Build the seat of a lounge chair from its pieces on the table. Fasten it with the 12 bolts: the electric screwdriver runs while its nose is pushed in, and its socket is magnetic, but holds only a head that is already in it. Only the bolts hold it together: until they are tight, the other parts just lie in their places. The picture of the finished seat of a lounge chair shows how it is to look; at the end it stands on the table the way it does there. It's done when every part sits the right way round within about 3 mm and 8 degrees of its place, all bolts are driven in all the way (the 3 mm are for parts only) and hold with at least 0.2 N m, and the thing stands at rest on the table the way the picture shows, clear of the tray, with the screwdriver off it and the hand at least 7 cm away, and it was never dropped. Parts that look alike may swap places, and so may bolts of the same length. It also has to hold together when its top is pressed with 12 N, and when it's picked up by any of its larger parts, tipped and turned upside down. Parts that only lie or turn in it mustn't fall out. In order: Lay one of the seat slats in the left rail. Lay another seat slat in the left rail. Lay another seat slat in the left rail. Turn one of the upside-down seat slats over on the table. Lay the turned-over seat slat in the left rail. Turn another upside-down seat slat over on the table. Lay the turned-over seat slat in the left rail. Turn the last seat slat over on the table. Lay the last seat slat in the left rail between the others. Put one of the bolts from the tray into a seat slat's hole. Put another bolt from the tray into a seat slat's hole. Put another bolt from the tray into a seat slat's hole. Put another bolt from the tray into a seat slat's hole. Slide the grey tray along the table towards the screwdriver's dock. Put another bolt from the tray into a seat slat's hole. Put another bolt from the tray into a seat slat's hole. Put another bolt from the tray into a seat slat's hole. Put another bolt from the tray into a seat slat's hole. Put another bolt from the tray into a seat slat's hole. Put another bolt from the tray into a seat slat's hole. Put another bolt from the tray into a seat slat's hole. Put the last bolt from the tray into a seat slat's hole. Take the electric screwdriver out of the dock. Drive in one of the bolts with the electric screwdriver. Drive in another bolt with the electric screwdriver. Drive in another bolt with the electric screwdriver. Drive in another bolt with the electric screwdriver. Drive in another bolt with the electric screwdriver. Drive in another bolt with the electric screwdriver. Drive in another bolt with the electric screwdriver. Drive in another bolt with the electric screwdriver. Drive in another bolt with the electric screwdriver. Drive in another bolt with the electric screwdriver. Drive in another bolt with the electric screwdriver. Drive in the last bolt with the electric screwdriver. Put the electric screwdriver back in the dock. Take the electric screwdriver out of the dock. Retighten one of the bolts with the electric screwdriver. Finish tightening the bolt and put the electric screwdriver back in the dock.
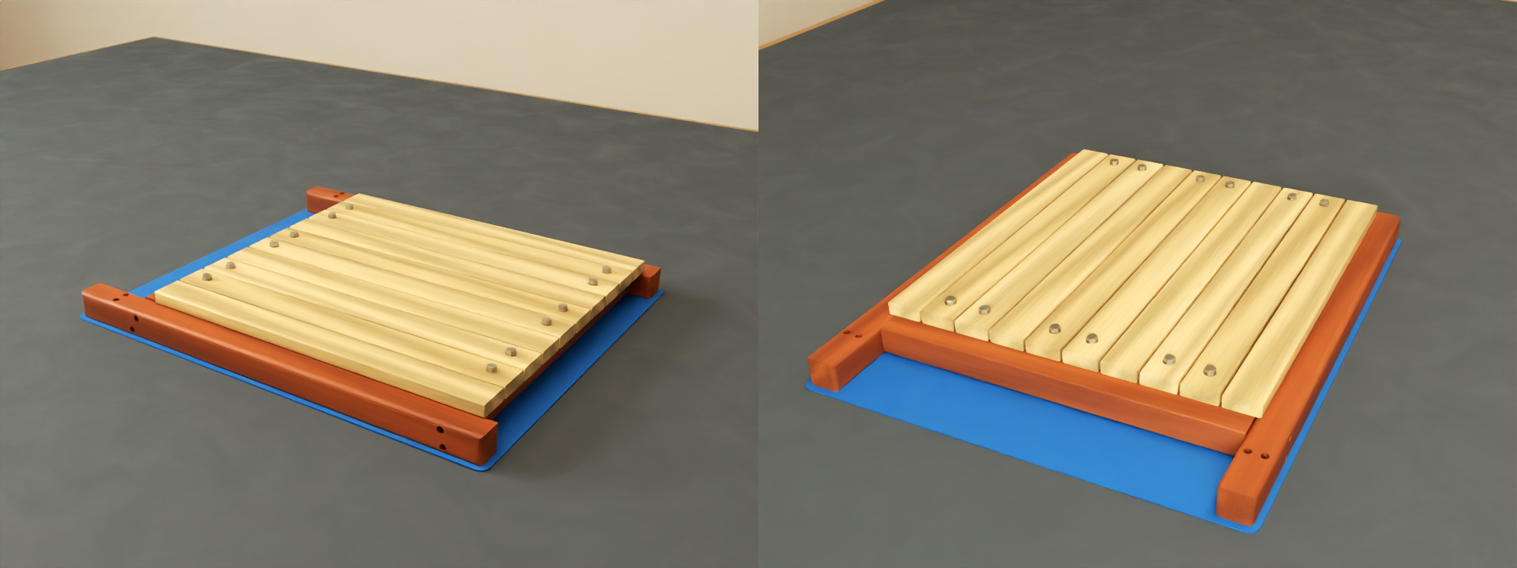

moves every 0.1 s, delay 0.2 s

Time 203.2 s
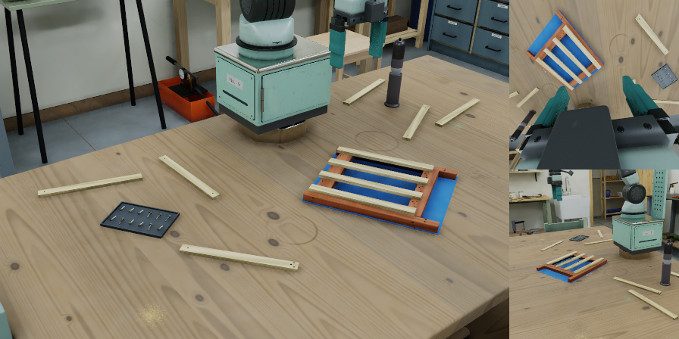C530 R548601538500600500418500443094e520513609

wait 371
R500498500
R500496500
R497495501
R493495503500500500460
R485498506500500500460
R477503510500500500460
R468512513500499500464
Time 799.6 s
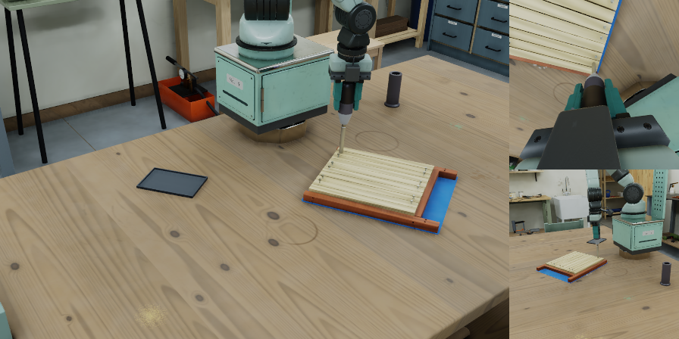C530 R555653596498600503400498498036e512526585

hold
hold
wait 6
R499500499
R499499499
R499496498499500500500
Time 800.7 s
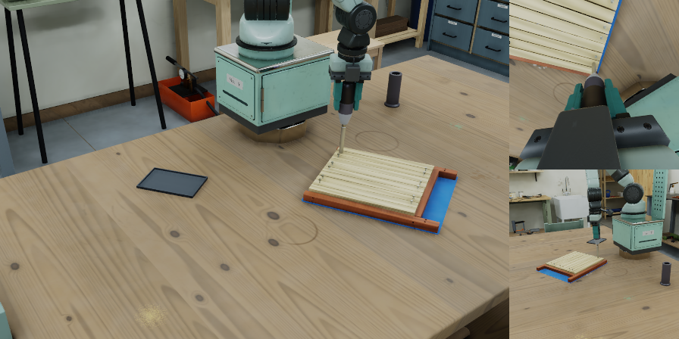C530 R555653596498600503400498498036e512526585

R498493497
R496491494498500500500
R495490491
R495493491499500499500
R494496491
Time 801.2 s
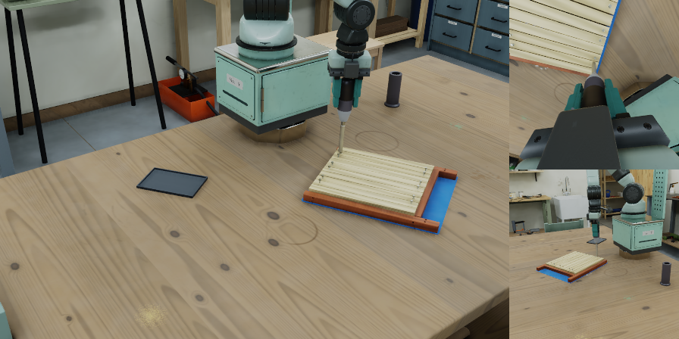C530 R554650594499600501400499498036e509524587

R496499494499500499500
R498500497
hold
R500500499
hold
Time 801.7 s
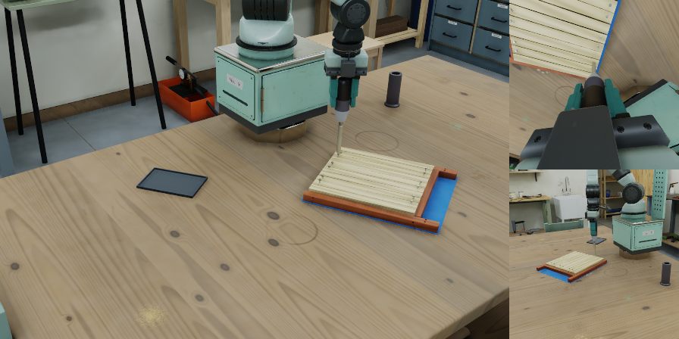C530 R552649591500600500400500498036e506523589

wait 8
R500500501
R500502501
R500504502501500500500
R500504501
R499503500
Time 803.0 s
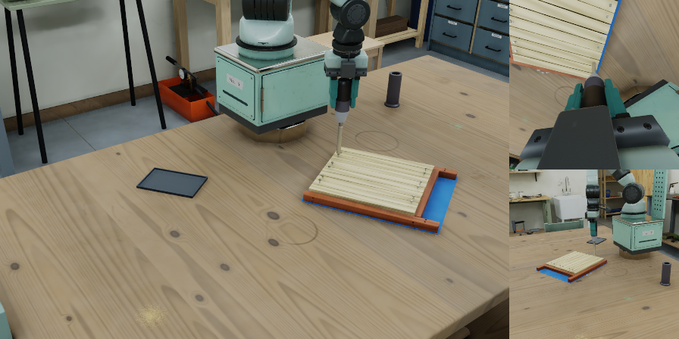C530 R552650591500600500400500498036e506524588

hold
hold
R499502500
R499503500
R499502500
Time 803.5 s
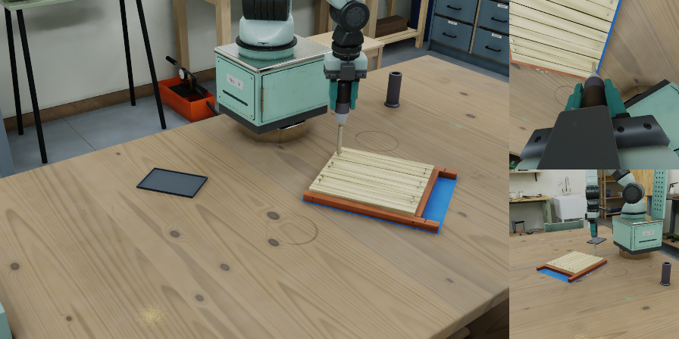C530 R552651592501600501400501498036e506524587

hold
hold
R500501500
hold
hold
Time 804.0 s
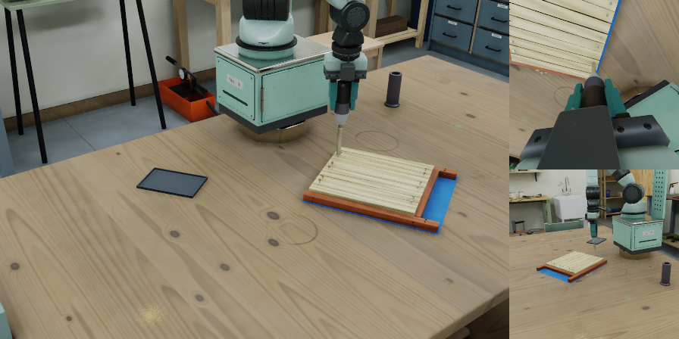C530 R552651591500600500400500498036e507524587

R499502500
hold
hold
hold
hold
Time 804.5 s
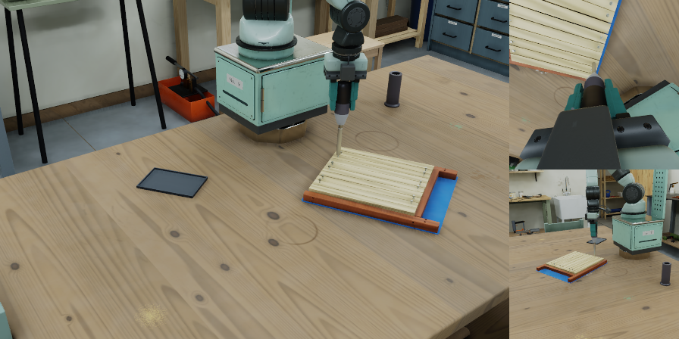C530 R552651591500600501400500498036e507524587

hold
hold
hold
R500502500
R500503500
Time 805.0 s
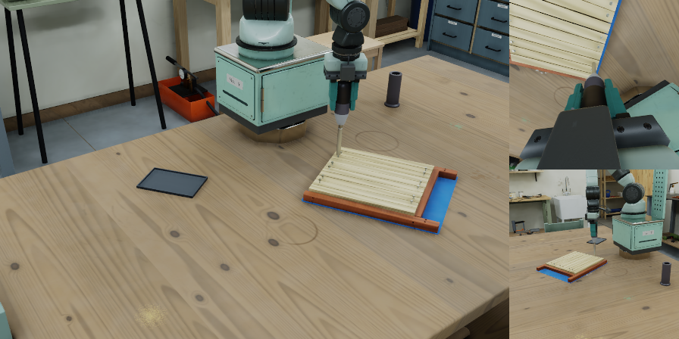C530 R552651591500600501400500498036e507524587

hold
hold
hold
hold
hold
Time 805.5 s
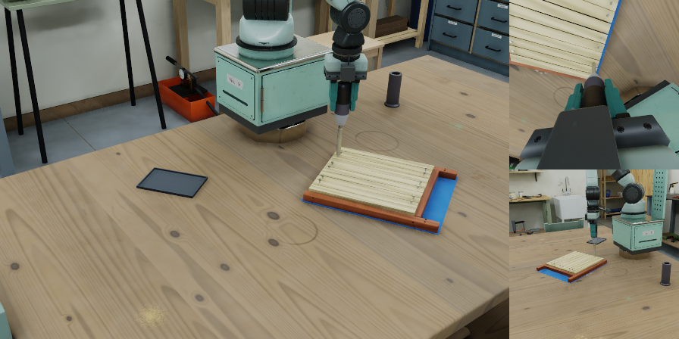C530 R552651591500600501400500498036e507524587

hold
hold
hold
R499502500
hold
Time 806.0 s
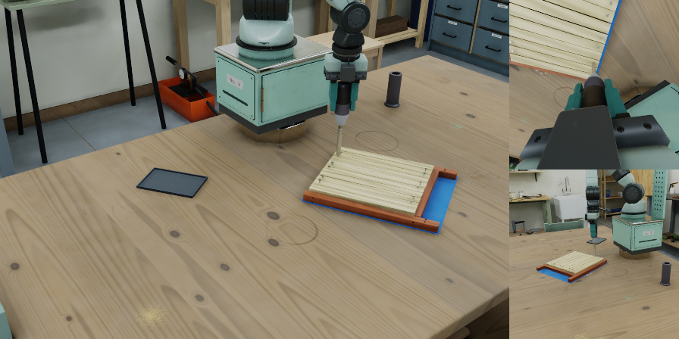C530 R552651591500600501400500498036e507524587

hold
R500502500
hold
hold
hold
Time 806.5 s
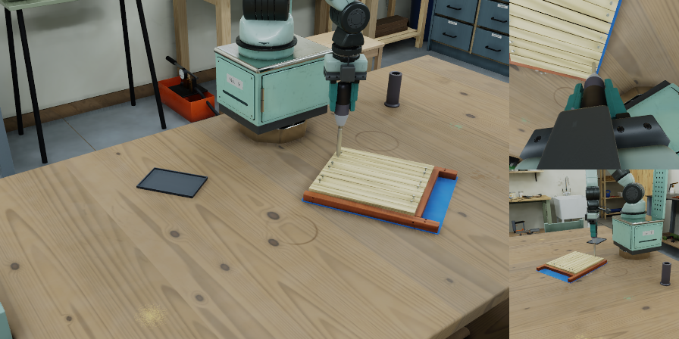C530 R552652591500600501400500498036e507525586

hold
hold
R500502500
hold
hold
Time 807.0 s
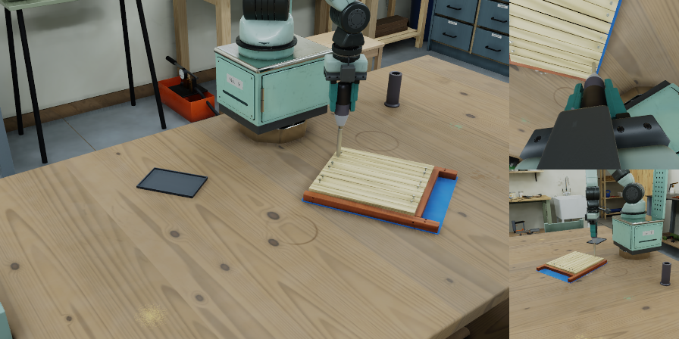C530 R552652591500600501400500498036e507525586

R499502500
hold
hold
hold
R500502500
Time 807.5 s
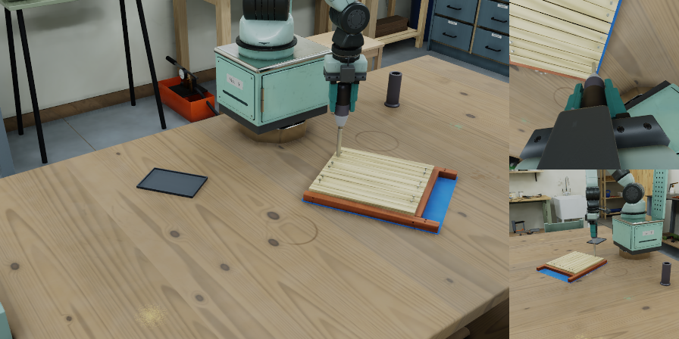C530 R552652591500600501400500498036e507525586

hold
hold
hold
hold
hold
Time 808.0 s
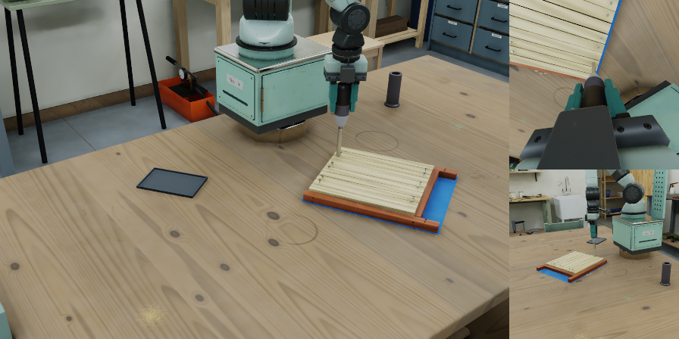C530 R552652591500600501400500498036e508525586

R500502500
hold
hold
R499502500
hold
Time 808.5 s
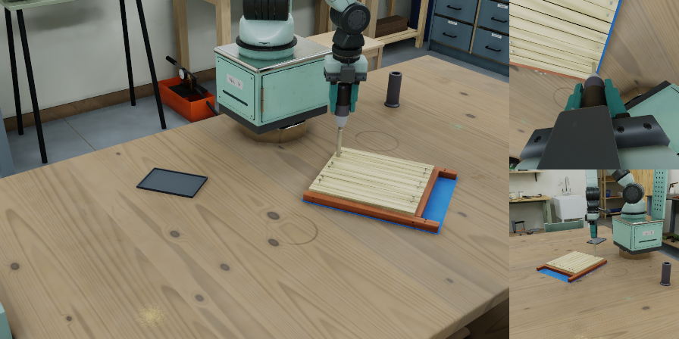C530 R552652591500600501400500498036e508525586

hold
R500502500
hold
hold
R499502500
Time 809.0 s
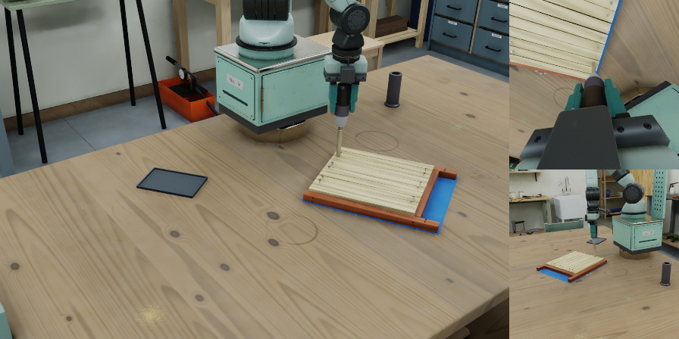C530 R552652591500600501400500498036e508525586

hold
hold
hold
R500502500
hold
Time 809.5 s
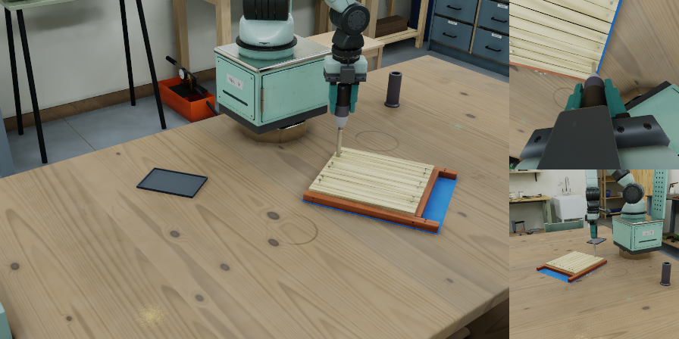C530 R552652591500600501400500498036e508525586

hold
R499502500
hold
hold
hold
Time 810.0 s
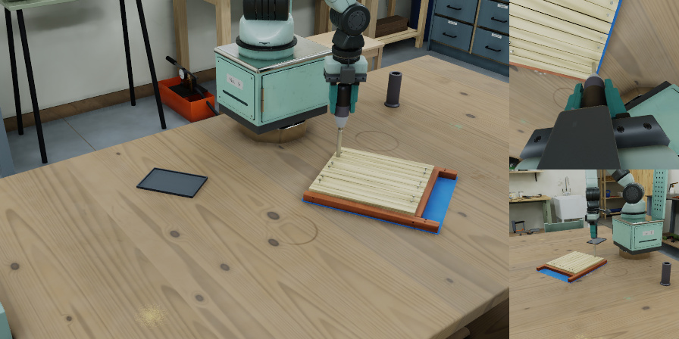C530 R552653591500600501400500498036e508525586

hold
R500502500
hold
hold
hold
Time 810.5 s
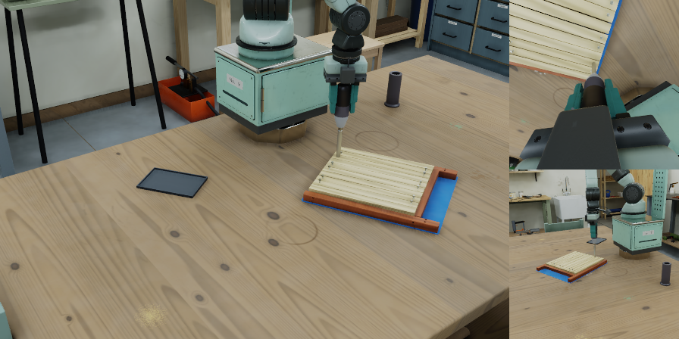C530 R552653591500600501400500498036e508525586

hold
Re510496506
hold
hold
hold
hold
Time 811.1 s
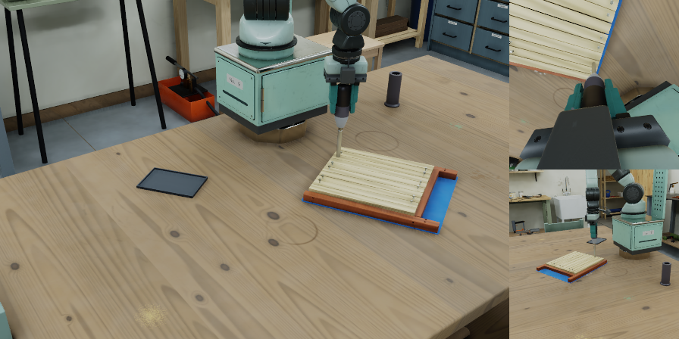C530 R552653591500600501400500498036e510524587

hold
hold
hold
hold
hold
hold
